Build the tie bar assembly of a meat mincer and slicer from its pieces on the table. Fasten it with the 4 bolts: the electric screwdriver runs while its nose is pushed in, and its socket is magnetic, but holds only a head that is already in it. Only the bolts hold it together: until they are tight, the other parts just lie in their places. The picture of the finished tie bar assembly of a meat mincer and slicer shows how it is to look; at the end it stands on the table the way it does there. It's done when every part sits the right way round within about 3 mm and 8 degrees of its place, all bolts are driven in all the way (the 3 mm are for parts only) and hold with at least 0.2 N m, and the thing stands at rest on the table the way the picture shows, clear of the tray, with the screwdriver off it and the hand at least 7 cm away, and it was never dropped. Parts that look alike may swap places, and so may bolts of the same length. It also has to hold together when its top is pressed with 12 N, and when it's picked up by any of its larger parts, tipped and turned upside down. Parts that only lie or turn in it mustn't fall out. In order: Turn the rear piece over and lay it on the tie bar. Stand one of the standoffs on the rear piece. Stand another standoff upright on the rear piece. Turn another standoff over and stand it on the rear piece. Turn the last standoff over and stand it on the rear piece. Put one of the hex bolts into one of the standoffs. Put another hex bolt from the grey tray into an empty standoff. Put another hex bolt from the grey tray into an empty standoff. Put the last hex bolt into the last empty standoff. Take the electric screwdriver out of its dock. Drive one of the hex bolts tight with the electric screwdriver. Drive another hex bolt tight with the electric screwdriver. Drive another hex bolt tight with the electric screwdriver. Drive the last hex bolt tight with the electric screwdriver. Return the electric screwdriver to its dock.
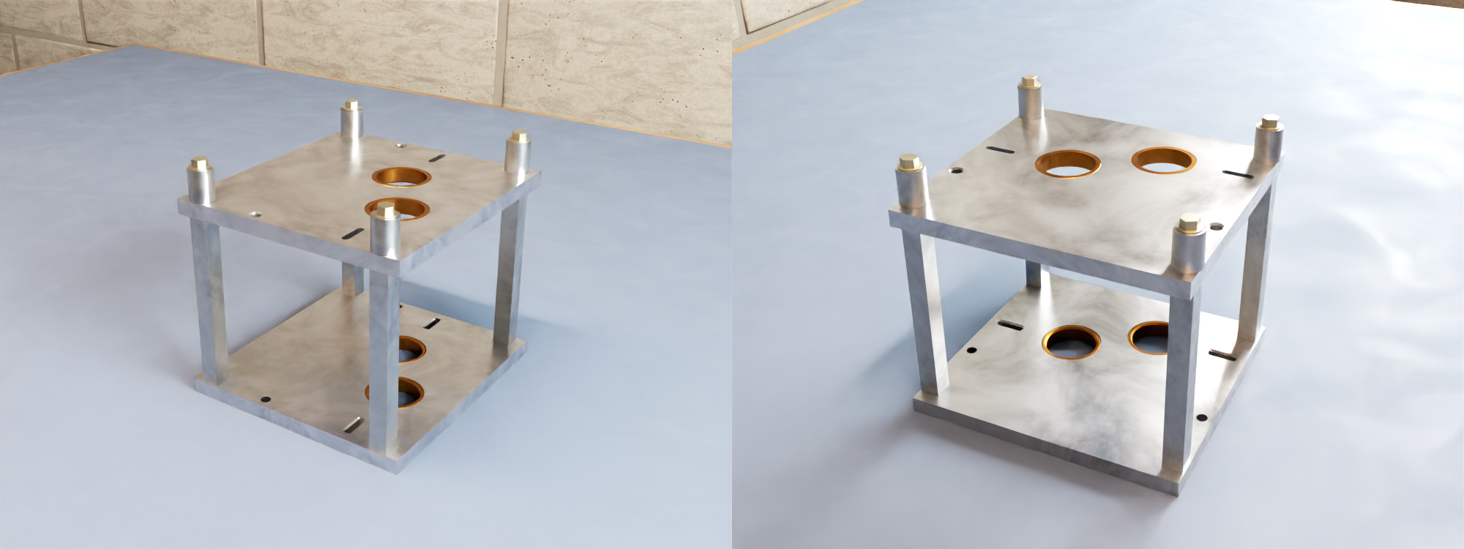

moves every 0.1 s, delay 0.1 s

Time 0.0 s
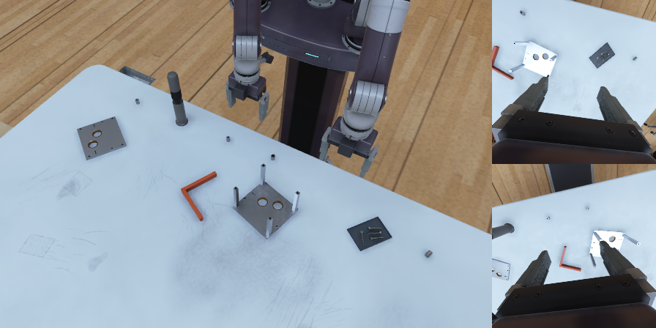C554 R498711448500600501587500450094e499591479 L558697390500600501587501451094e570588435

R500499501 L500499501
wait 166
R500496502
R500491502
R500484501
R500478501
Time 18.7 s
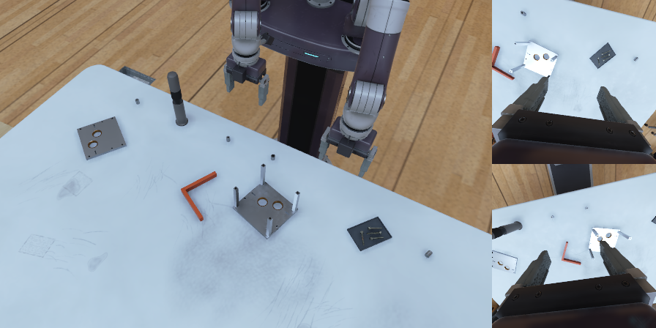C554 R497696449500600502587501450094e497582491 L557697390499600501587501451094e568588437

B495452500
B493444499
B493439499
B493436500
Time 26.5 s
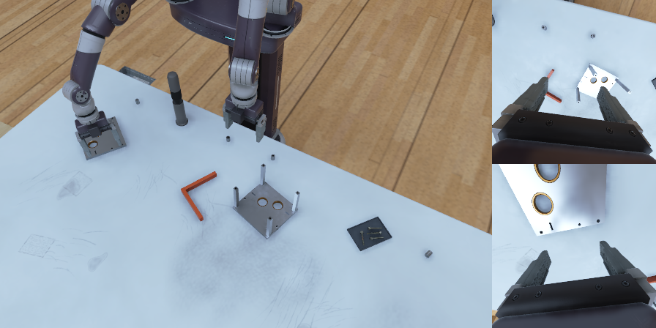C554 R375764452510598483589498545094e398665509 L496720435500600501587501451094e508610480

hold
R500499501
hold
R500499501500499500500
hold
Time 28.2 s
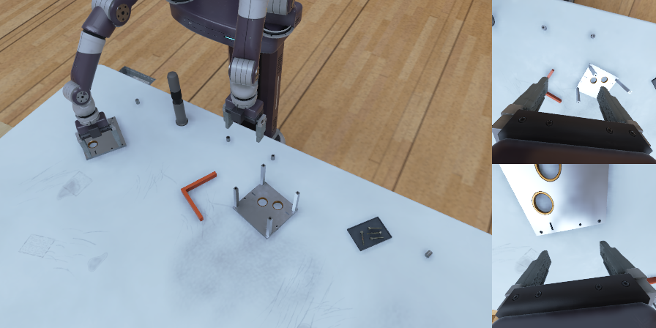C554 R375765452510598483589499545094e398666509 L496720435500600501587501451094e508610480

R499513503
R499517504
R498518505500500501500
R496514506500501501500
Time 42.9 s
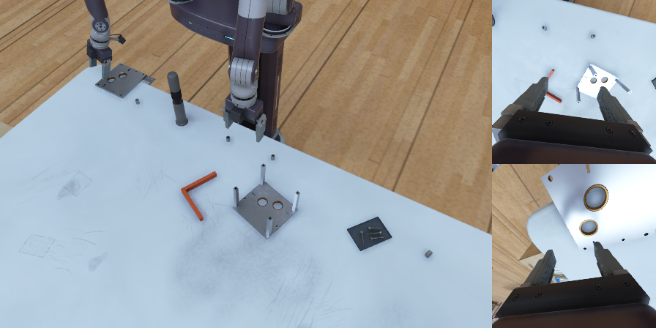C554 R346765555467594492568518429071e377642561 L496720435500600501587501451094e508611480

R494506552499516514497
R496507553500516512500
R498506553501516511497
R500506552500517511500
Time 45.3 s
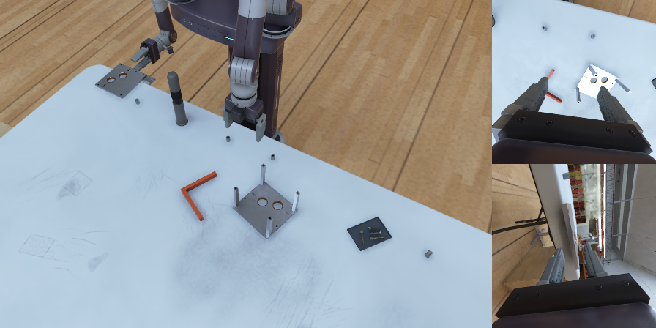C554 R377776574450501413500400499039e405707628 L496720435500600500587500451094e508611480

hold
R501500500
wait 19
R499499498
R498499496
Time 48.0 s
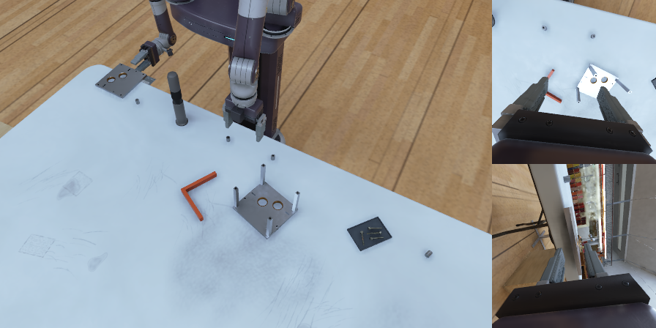C554 R376776571450501413499400499039e403708626 L496720435500600500587500451094e508611480

R494499488
R496499490
R497499492
R498499495
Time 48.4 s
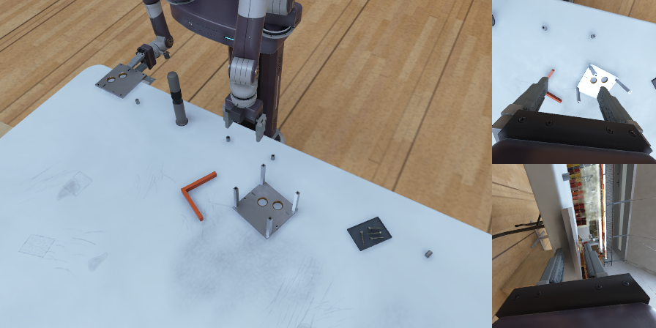C554 R373776565450501413499400499039e398708622 L496720435500600500587500451094e508611480

R499499498
hold
hold
R501500500499500500462
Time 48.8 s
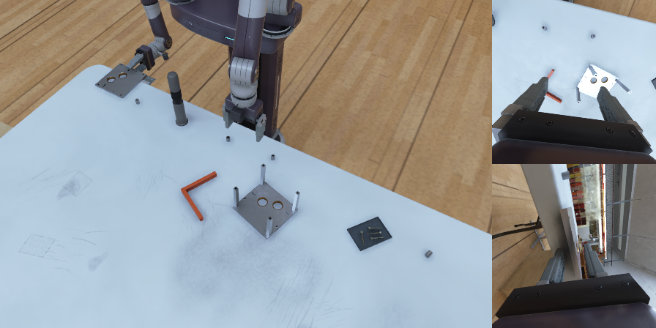C554 R372776565450501413499400499039e397708621 L496720435500600500587500451094e508611480

hold
R501499500500500500500
R500500500
hold
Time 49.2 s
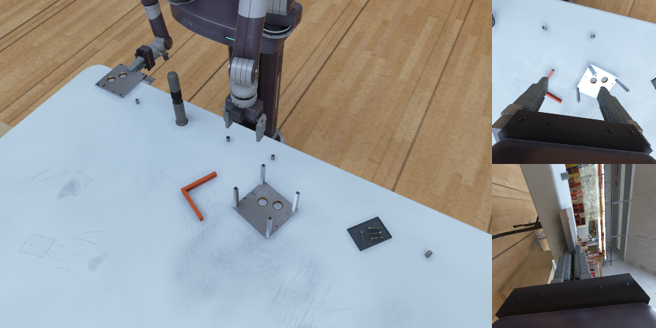C554 R373776565450500413500400500009e397708621 L496720435500600500587500451094e508611480

hold
hold
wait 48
R500499500 L500498500
R500494500e501493499 L500493500e500492498
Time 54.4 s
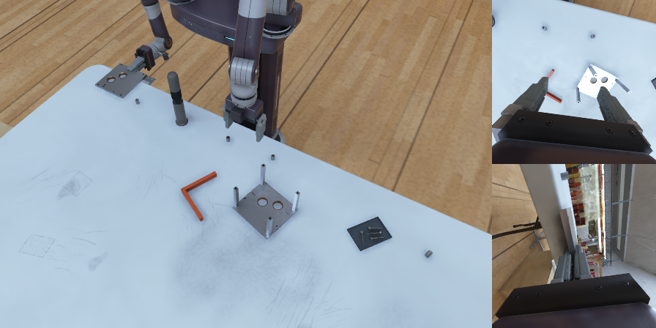C554 R373776565450500413500400500009e397708621 L496720435500600500587500451094e508611480

R500486500e501485498 L501485500e500484498
R501476500e501478498 L501478500e500477498
R502471500e501476499 L502475500e500474499
R501470500498500502500e501475499 L502473500e500473499
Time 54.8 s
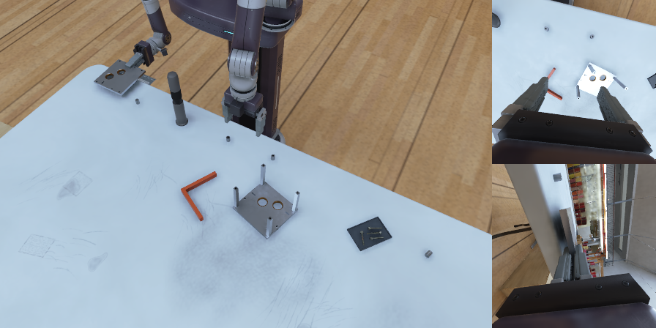C554 R373768564450502413498400498009e397698621 L496711435500600500587500451094e508602480

R501474500 L501476500e500476500
R501480500 L501482500e500482500
R501488500 L501491501
R501494500498500501500
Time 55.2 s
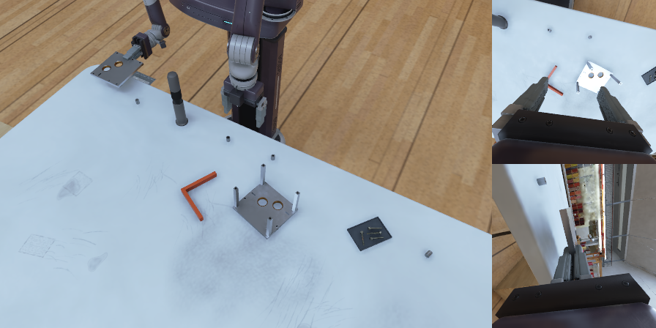C554 R372760565450501413499400499009e398692621 L496703435500600500587500451094e508595480

L501500500
hold
hold
hold
R501498500
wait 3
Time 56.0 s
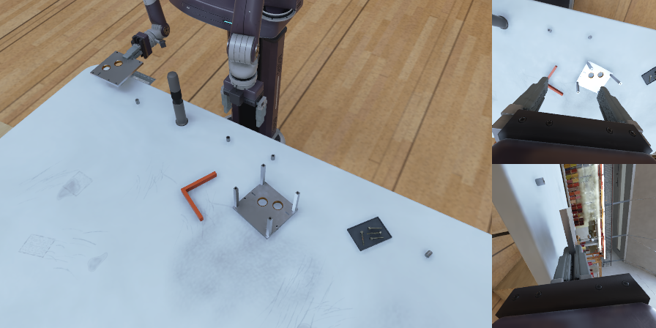C554 R372760565450501413500400499009e397691621 L496703435500600500587500451094e508594480

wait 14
R501496499 L502499499
R501490498498499501500 L505498498
R502482496498498501500 L510498495
R503473492499496501500 L516498491
R503466488499494500500 L520499488
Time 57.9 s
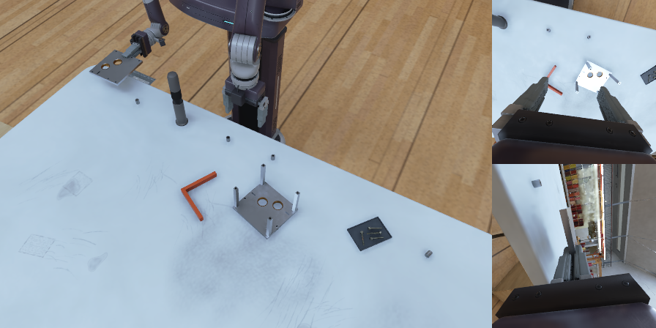C554 R373756564451501413500400500009e396688621 L498703434500600500587500451094e509594480

R502459484500492500500 L522499487
R499454480501492500500 L523500487
R494452476503493499500 L523500488
R488455473505495498500 L520501489
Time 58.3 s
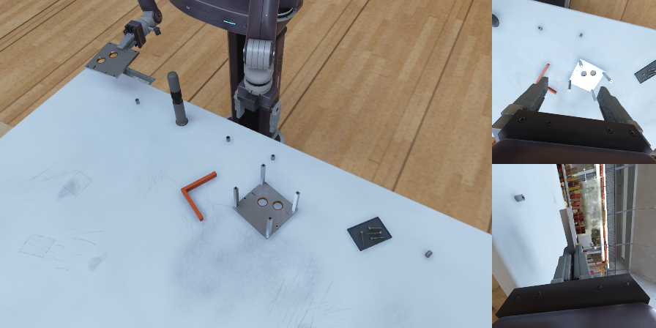C554 R373741557460505408498400496009e387671619 L506702429499600501587501451094e514596477

R480460474507499496500 L516501492
R471465476509503495500 L511501495
R463471482510508495500 L506500498
R458475488510513495500
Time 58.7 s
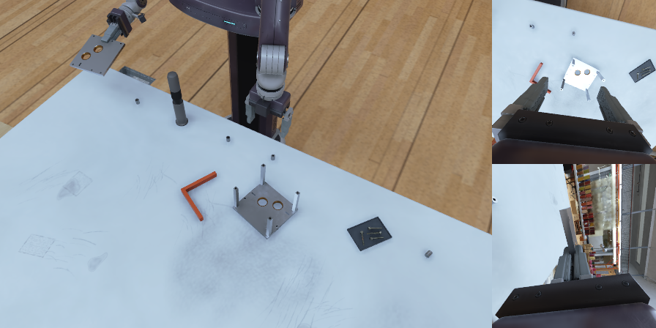C554 R364725546461521410491402481009e376645604 L513703425499600501587501451094e517597475

R454479493509517494500
R453481497508519494500
R456483499508521493500
R462484501507522492500
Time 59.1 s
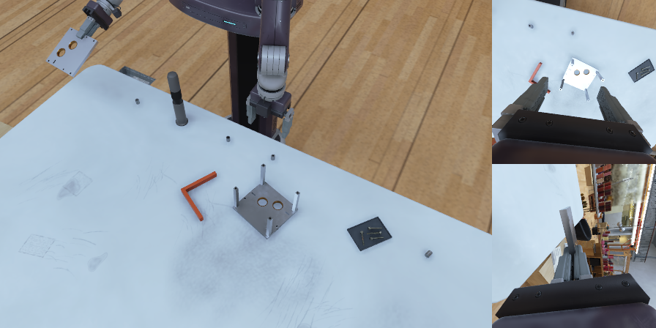C554 R344717542444540428474408469009e374625586 L513703425500600500587500451094e517597475

R469485502506522492500
R475487500506520491500
R482488496506518490500
R491489490506515488500
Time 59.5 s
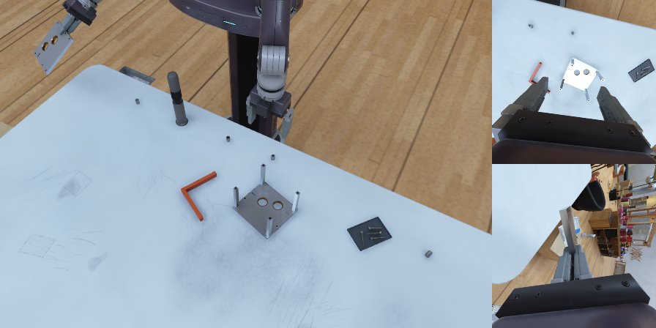C554 R330713542432558455451419469009e379611570 L513703425500600500587500451094e517597475

R501491483507510486500
R511493478507505484500
R521495475507500483500
R528497475508497482500
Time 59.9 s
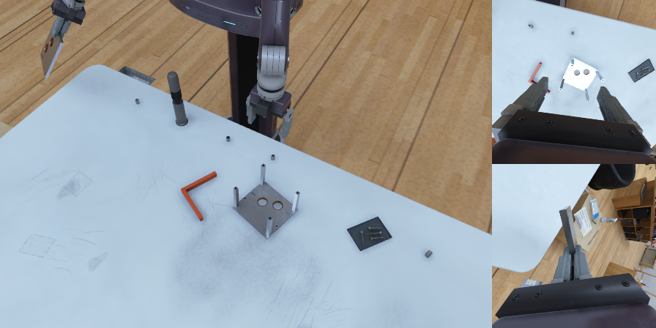C554 R331711536443578475428437469009e387601559 L513703425500600500587500451094e517597475

R535499479509495481500
R539500485508493481500
R539501494509491482500
R536502500509489483500
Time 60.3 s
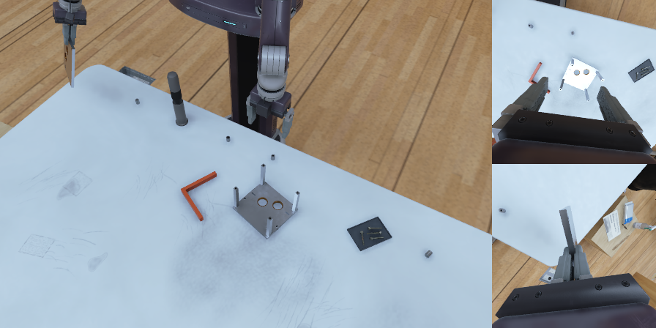C554 R345711527470594485416467457009e392596552 L513703425500600500587500451094e517597475

R531501504509486486500
R525501508508481489500
R519500508506475492500
R513499507505471495500
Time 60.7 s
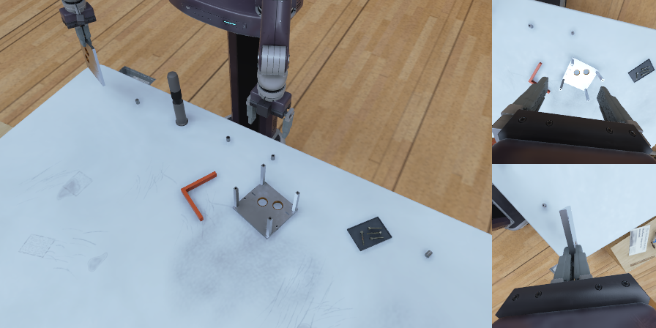C554 R359713529494600495423493436009e393595550 L513703425500600500587500451094e517597475

R507498505503466498500
R503498503501462500500
R501498502500460500500
R500498501500461500500
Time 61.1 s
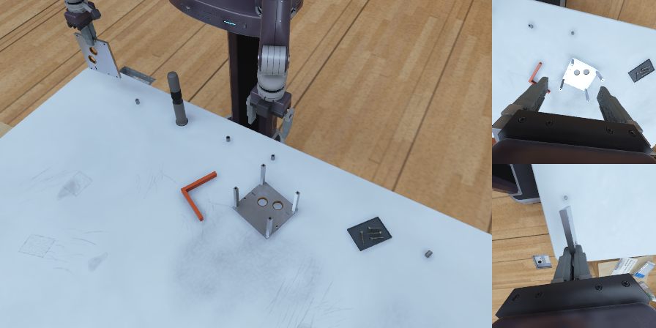C554 R362713531500600499471499404009e393595549 L513703425500600500587501451094e517597475

R500498500501461500500
R501498500501460500500
R501498500500460500500
R501497501500460500500
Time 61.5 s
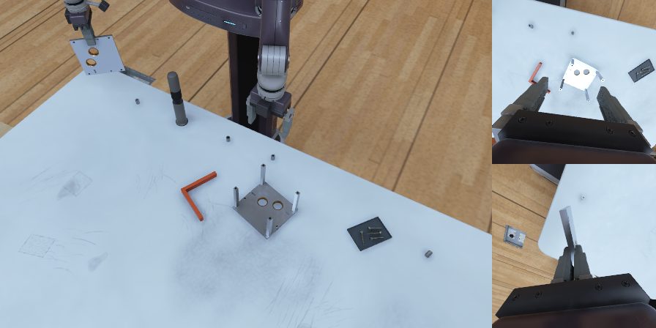C554 R362713530501600500523500403009e393596549 L513703425500600500587500451094e517597475

R501497502500460500500
R501497501500460500500
R501497501500460500500
R501497501500460500500
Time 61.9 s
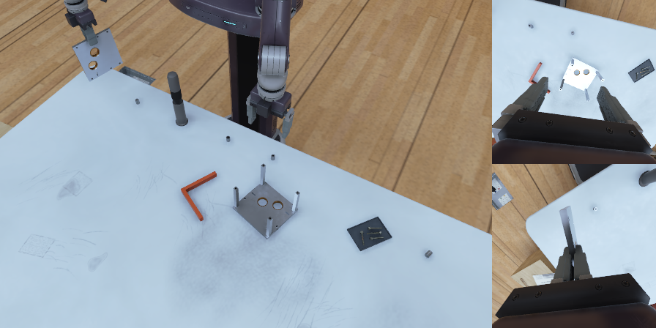C554 R362713530501600500579499439009e393596549 L513703425500600500587501451094e517597475

R501498501500460500500
R500498501501460500500
R499498500501461501500
R497498498499464503500
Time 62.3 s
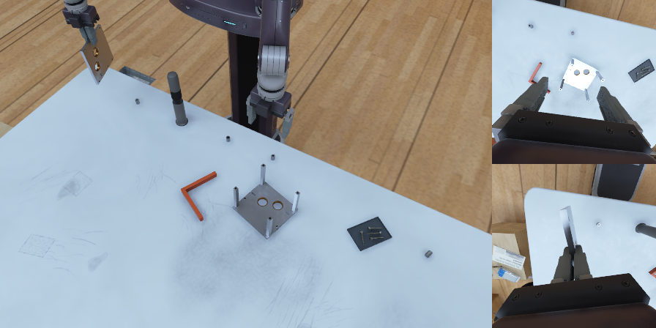C554 R362713531501600501599499488009e393596549 L513703425500600500587501451094e517597475

R493498495498468505500
R488498491498473508500
R483498485496479512500
R479498479493484515500
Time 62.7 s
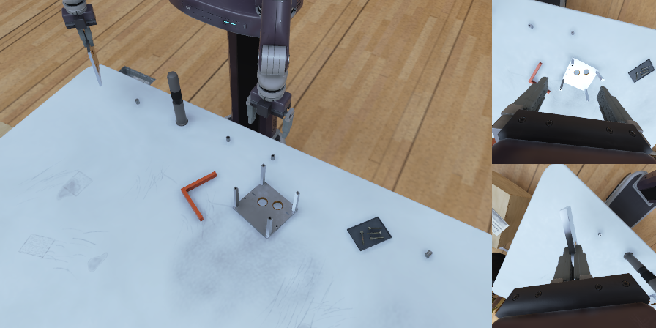C554 R359714528494600497593507536009e393596549 L513703425500600500587501451094e517597475

R475496474491489518500
R474494469489493520500
R477492464487494520500
R483490462487493519500
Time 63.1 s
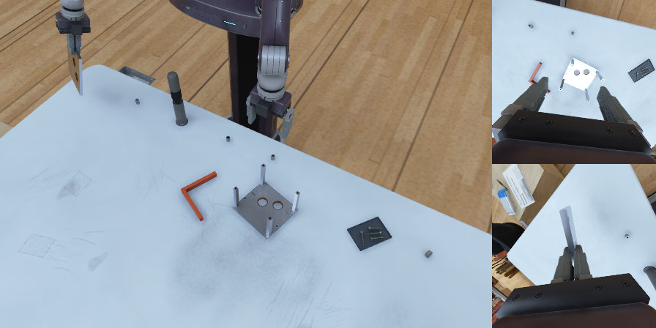C554 R347713514467592478577540549009e394600545 L513703425500600500587500451094e517597475

R490488460486491518500
R499488457486489517500
R508489457487486514500
R516489456487483512500
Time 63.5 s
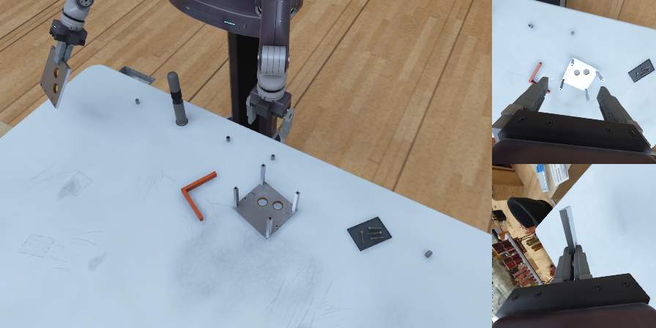C554 R343710497450574455556567549009e394604540 L513703425500600500587500451094e517597475

R524489456488480510500
R530488458489479509500
R537488460489478507500
R542488464489477505500
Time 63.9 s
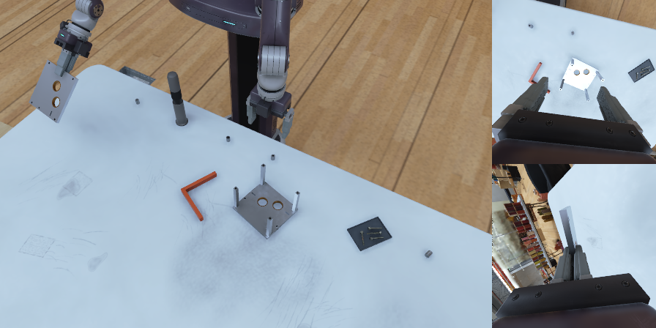C554 R354707478459558430531581550009e396608535 L513703425500600500587500451094e517597475

R547489468490476504500
R550489472490476504500
R553489477489476502500
R557489481489476501500
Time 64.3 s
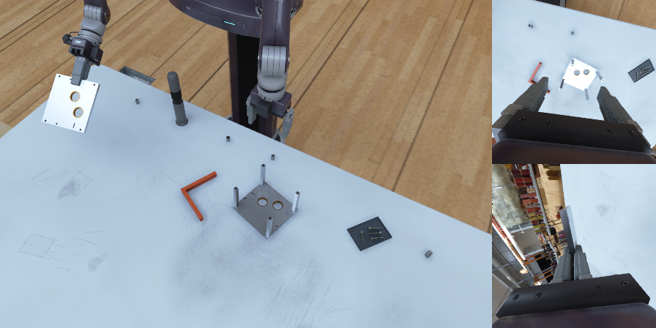C554 R374703464485546412509589545009e398611531 L513703425500600501587501451094e517597475

R559489484489476500500
R561489487489476499500
R562491492489476498500
R563491496489476497500
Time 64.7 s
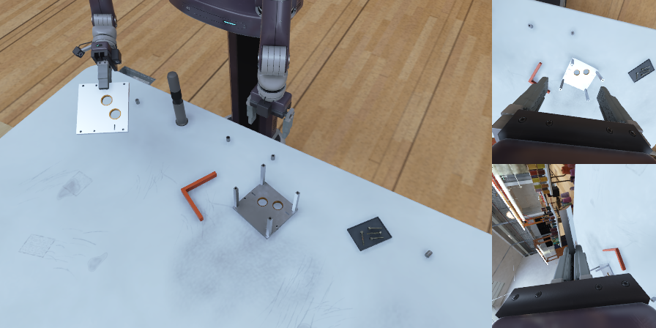C554 R400700457518533407495594532009e401615526 L513703425500600501587501451094e517597475

R563491499489477496500
R562490502488478495500
R557490505489479494500
R550491507490482494500
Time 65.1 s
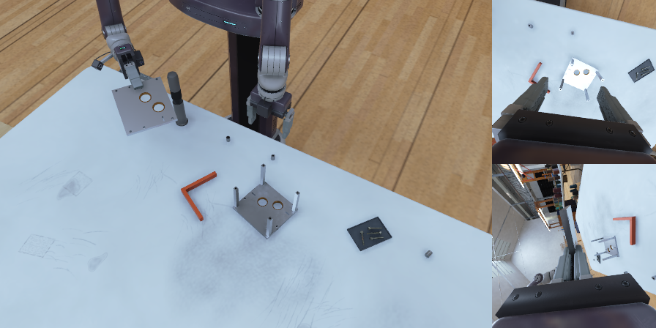C554 R426697457551517416492599515009e405621520 L513703425500600501587501451094e517597475

R541493506491486494500
R532494505493489494500
R523495504495492495500
R514495504496495497500
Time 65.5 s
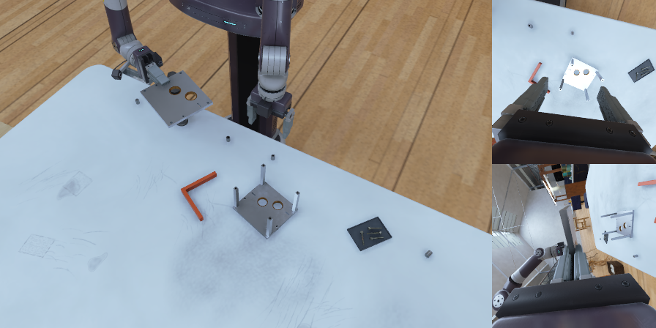C554 R442695458567505426497600504009e410626516 L513703425500600501587501451094e517597475

R507497503
R501497502499499498500
hold
R499497501498500498500
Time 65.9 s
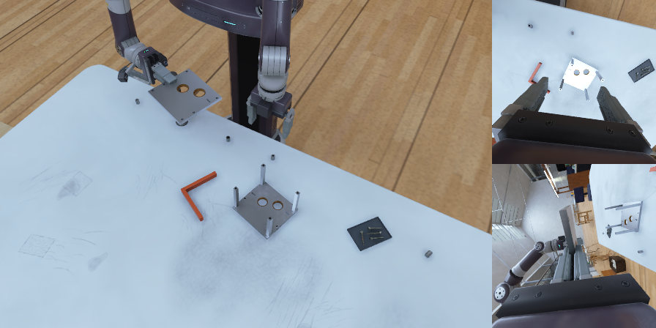C554 R445694459570503429499600503009e410626515 L513703425500600501587501451094e517597475

R500498501497500499500
hold
hold
hold
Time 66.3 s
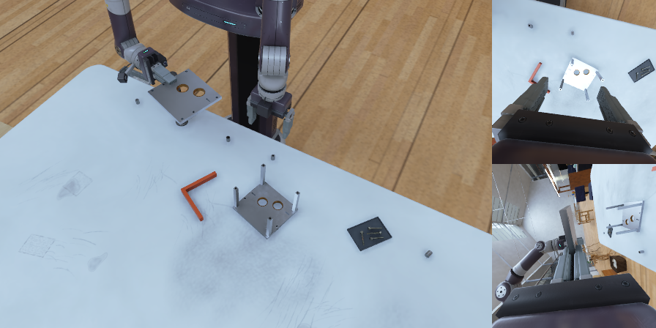C554 R445694459570502429499600501009e410627515 L513703425500600501587501451094e517597475

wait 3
B501506500
B503516500
B505528500
R504498498499499499500 B507538501
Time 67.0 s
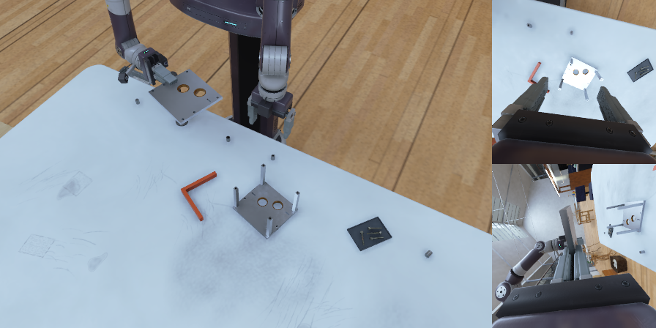C554 R447694457570501429500600501009e415627511 L516703423500600500587500451094e522597471

B508547501
B509555501
B510561501
B511564501
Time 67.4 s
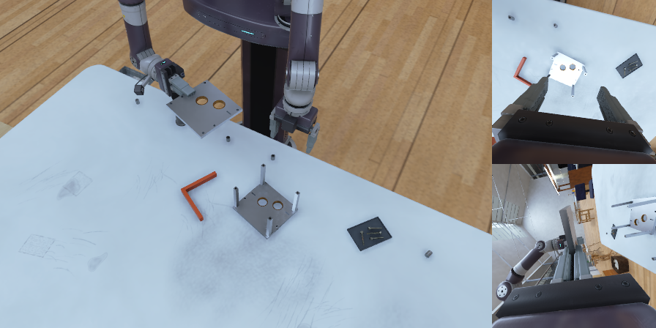C554 R462694444571501430500600501009e428627500 L531703411500600500587500451094e535597460

B511565501
B511564500
B511560500
B510555501
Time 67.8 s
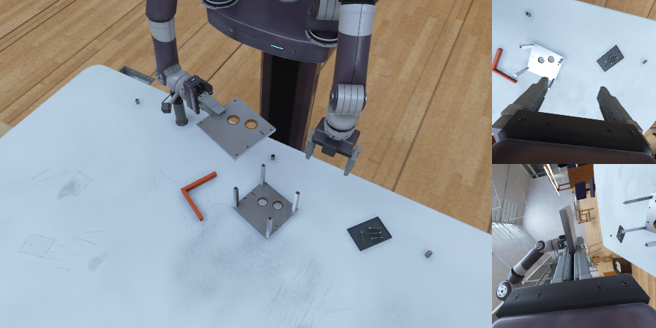C554 R487694424571501430499600501009e454627478 L556703390499600501587501451094e562597439

B508548501
B506539501
B505528500
B503517500
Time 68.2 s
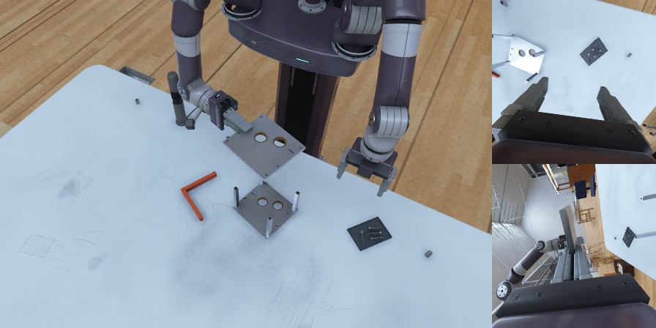C554 R503694412571502430499600502009e468627467 L572704378499600501587501451094e575597428

hold
hold
hold
hold
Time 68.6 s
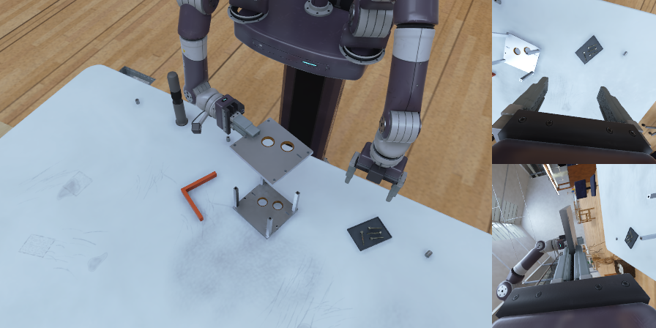C554 R504694410571501430500600501009e469627466 L573703377500600500587500451094e577597427

hold
hold
hold
hold
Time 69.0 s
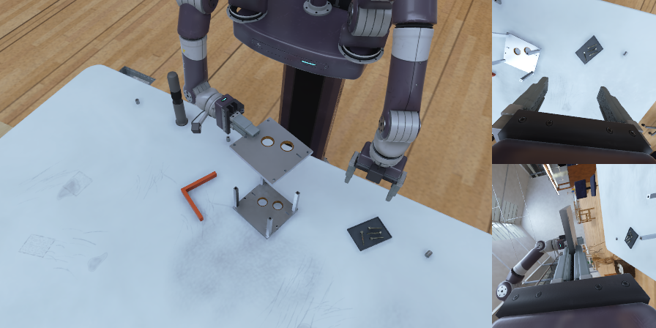C554 R505694410571501430500600501009e469627466 L573703377500600501587501451094e577597427

hold
hold
hold
hold
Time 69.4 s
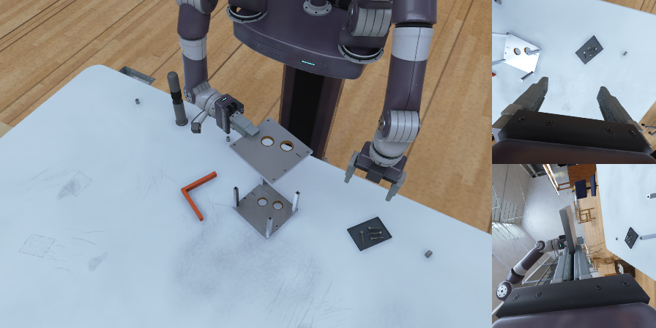C554 R504694410571501430500600501009e469627466 L573703377500600501587501451094e577597427

hold
hold
R500498502
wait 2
R500499501 L499499503
